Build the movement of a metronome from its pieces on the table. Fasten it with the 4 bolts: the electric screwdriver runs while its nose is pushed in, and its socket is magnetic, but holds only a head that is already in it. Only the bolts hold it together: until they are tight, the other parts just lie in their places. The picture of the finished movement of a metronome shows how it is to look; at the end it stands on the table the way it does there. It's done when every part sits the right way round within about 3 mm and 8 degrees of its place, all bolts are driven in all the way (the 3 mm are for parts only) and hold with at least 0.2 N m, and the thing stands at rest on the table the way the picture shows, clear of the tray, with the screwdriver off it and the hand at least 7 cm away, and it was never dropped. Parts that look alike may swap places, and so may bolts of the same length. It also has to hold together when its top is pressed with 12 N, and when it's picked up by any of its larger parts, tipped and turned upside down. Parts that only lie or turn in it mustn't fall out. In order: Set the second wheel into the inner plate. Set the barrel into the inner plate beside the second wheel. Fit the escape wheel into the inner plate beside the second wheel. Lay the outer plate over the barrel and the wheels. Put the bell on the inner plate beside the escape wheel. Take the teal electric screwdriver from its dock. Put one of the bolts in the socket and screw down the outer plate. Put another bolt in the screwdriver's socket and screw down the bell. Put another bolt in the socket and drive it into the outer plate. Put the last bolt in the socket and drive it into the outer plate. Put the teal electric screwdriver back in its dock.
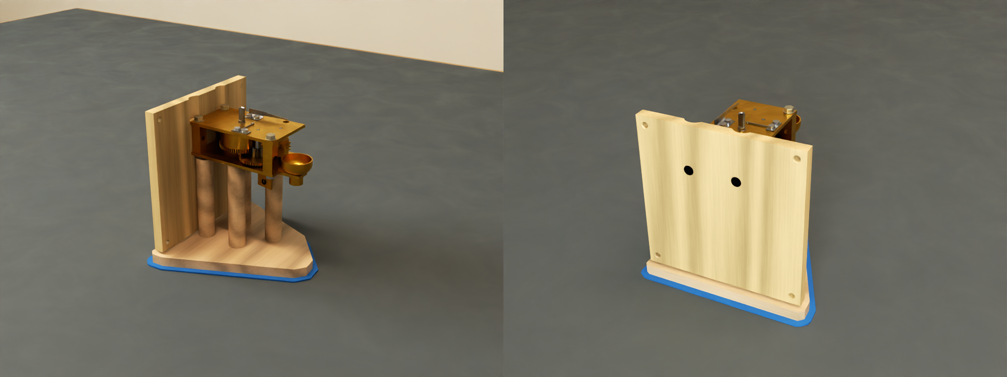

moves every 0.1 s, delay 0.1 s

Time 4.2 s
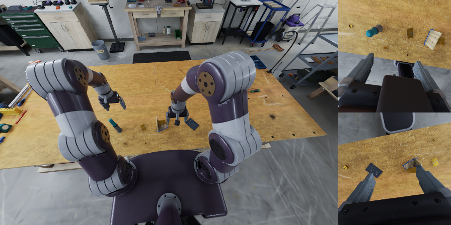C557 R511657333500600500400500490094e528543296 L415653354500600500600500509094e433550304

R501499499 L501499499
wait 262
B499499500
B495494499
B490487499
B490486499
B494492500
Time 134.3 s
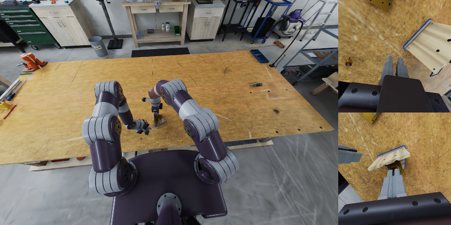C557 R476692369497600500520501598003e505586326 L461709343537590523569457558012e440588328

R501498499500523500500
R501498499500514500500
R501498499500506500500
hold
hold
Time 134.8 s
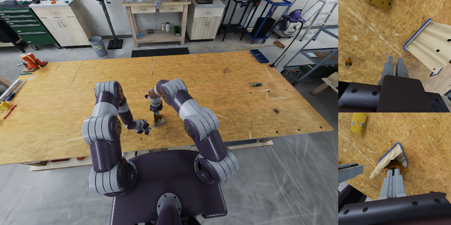C557 R477692369497600500548501588003e505586326 L461709343537590523569457558012e440588328

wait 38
R501500498501502501500
R501501495501504501500
R501501494501504501500
R501501494500504501500
R502502494499505502500
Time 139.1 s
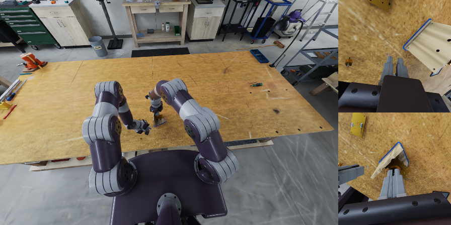C557 R476693367496600501552501585003e505585326 L461709343537590523569457558012e440588328

R503503494498505502500
R503502494498505501500
R504502494498504501500
R504502494498504501500
R504501495497505500500
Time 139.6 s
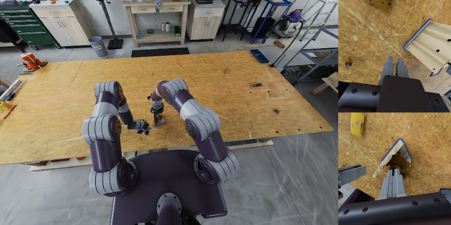C557 R478694364494600499559505581003e506585326 L461710343537590523569457558012e440588328

R504501495497505499500
R505502496497504499500
R506502497497504499500
R506502498497505498500
R504501498
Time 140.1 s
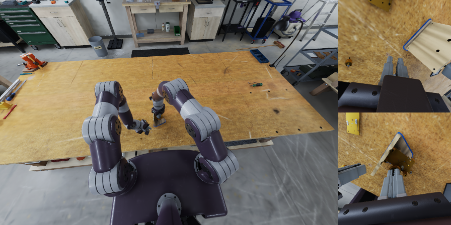C557 R480696363495600493565508575003e506586327 L461709343537590523569457558012e440588328

R502500499
R501499499500500500500
R501500500
R501500501
hold
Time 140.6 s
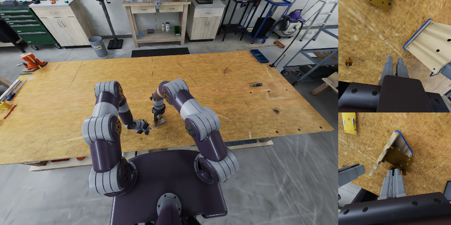C557 R481696363496600492567508574003e506587327 L461709343537590523569457558012e440588328

R501499500
R500499500
hold
hold
hold
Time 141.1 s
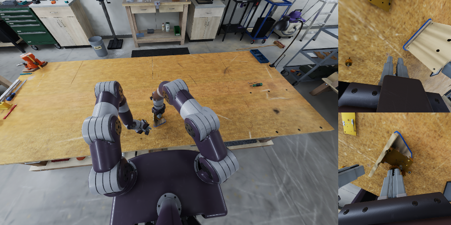C557 R480696363496600492567508574003e506587327 L461709343537590523569457558012e440588328

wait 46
R501498498
R501497496
R501498497
hold
R501500501
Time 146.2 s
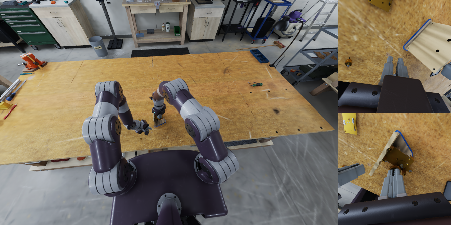C557 R481696363496600493567508574003e506586327 L461709343537590523569457558012e440588328

R501500502
R501499501
hold
hold
hold
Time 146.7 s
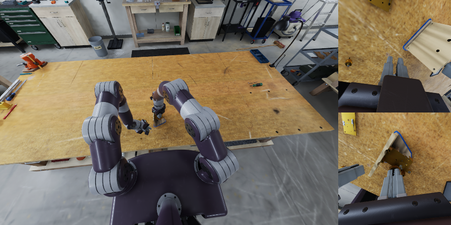C557 R481696363496600492567508574003e507587327 L461710343537590523569457558012e440588328

hold
hold
hold
hold
hold
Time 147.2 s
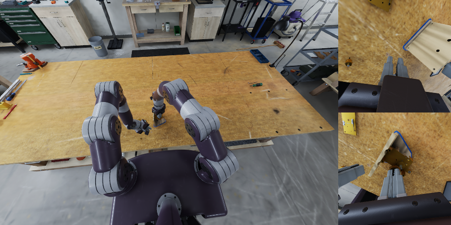C557 R481696363496600492567508574003e507587327 L461709343537590523569457558012e440588328

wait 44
R500498498
R500498496500499500500
hold
R501499499500499500500
R502499502
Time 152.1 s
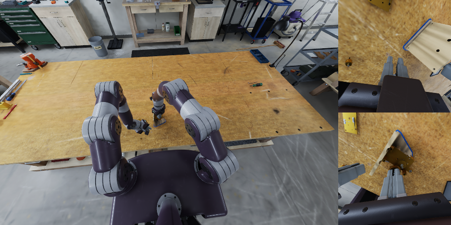C557 R480696362496600492566508574003e506586327 L461709343537590523569457558012e440588328

hold
R501499501
hold
hold
hold
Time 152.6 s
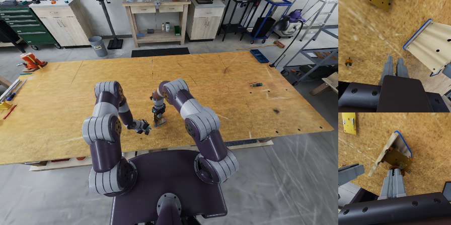C557 R481696363496600492566508575003e507587327 L461709343537590523569457558012e440588328

hold
R501499500
hold
hold
hold
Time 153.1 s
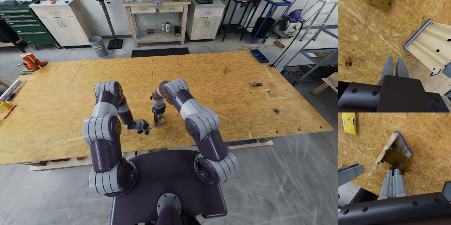C557 R481696364496600492566508575003e507587328 L461709343537590523569457558012e440588328

hold
hold
hold
hold
hold
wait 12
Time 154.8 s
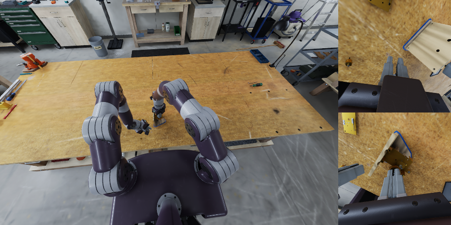C557 R481696364496600492566508575003e507587328 L461709343537590523569457558012e440588328

hold
hold
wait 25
R500499498
R500499496
R500499496501492501500
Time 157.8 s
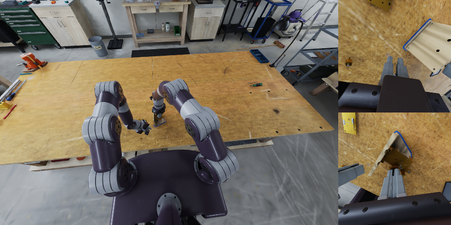C557 R481696363496600492566508575003e507587327 L461709343537590523569457558012e440588328

R500499498501478503500
R499498499501467504500
R499499500501464505500
R499499500502464505500
R499500500502465505500
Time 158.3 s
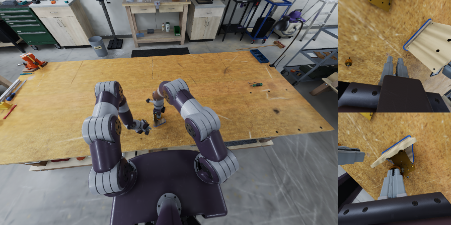C557 R480696363494599492525509596003e507587327 L461709343537590523569457558012e440588328

R499499500502464505500
R499499500502464504500
R499499500503464504500
R499500500503464504500
R499499500503464504500
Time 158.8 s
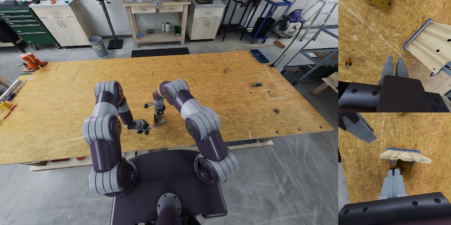C557 R479696363492599491461505592003e507588327 L461709343537590523569457558012e440588328

R498499500502465504500
R498499500503464504500
R499499500503464504500
R500498500504464504500
R500498501503465503500
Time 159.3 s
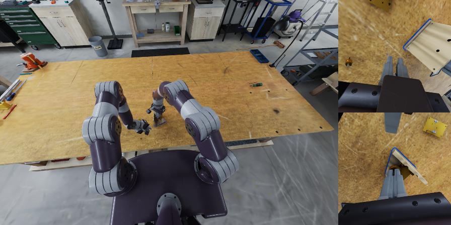C557 R478696364491599491413497549003e507588328 L461709343537590523569457558012e440588328

R500499501504464503500
R499499501504464503500
R499499500504465503500
R499499500504464502500
R499499501504464502500
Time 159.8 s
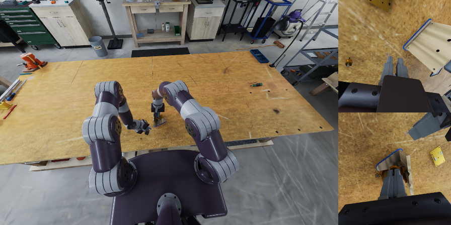C557 R478696365492599492401491487003e507589327 L461709343537590523569457558012e440588328

R500499501504464502500
R500499501505464502500
R500499502505465502500
R500499501504465502500
R501499501504464502500
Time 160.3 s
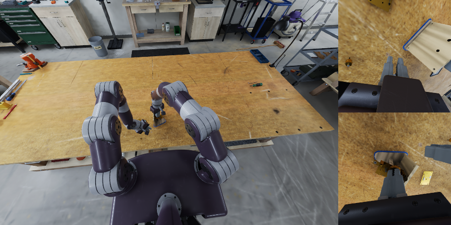C557 R477696366493600494430491429003e506589327 L461709343537590523569457558012e440588328

R501499501505464501500
R501498501505464501500
R500498501505464501500
R500498501505465501500
R500499501505464501500
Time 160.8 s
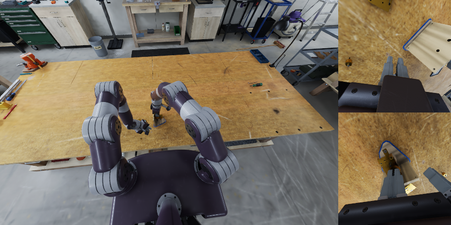C557 R477696367494600498488497401003e506589326 L461709343537590523569457558012e440588328

R501499501505464500500
R501499501505464500500
R501499501505465500500
R501499501505464500500
R501499501505465500500
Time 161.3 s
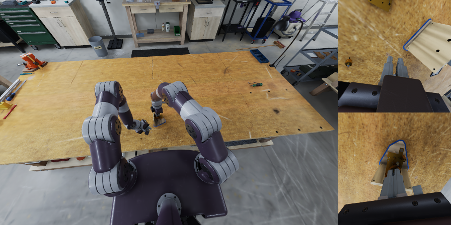C557 R477696368493600502550505414003e506588325 L461709343537590523569457558012e440588328

R501499501503473500500
R501499500502487500500
R501499499
R502500498500500500500
R503500498
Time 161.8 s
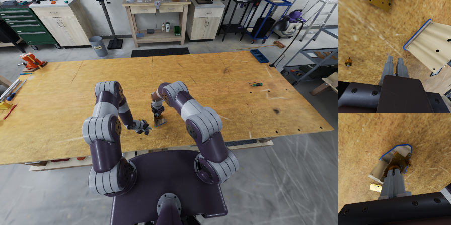C557 R477696368493600504574508433003e506588325 L461710343537590523569457558012e440588328

hold
R502499499500500500500
hold
hold
hold
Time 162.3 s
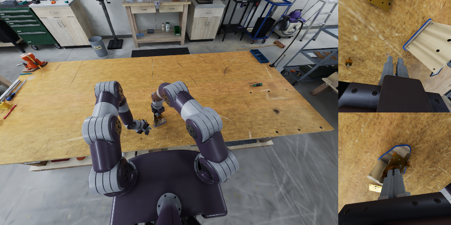C557 R478696368493600504574508433003e507588325 L461709343537590523569457558012e440588328

hold
hold
hold
R501499499
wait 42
R500499500
R498499500
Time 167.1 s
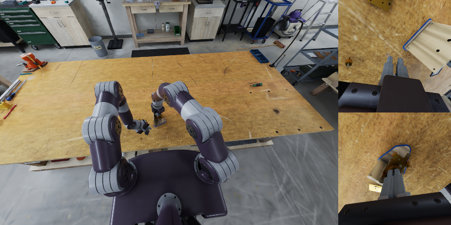C557 R478696368493600504574508433003e507588325 L461709343537590523569457558012e440588328

R498499500
R500499499500499500500
R502499499
hold
R502499499
